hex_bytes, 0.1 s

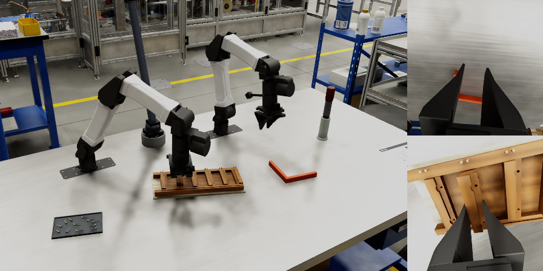R -66 819 1228, -2 100 7, 99 1 15, 21. L 262 763 1500, 8 98 -17, 91 0 41, 30. Camera 873, 1 48 88, 100 -2 0

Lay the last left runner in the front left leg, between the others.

7FD813828800800800DAF8008008008008008009A6
